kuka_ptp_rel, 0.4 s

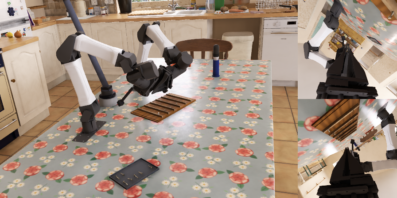R joints 7 -13 125 47 35 -36, 289 -148 891, 10 83 -54, -83 37 42, 2. L joints 40 30 89 18 16 -21, 305 -117 896, -48 -85 -20, 83 -37 -43, 12. Camera 767 -1321 1389, -34 86 -38, 94 34 -7

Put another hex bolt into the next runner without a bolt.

R: GRIP(0.0)
L: PTP_REL {A1 0.36, A2 0.74, A3 -1.16, A4 -0.59, A5 0.00, A6 1.07}
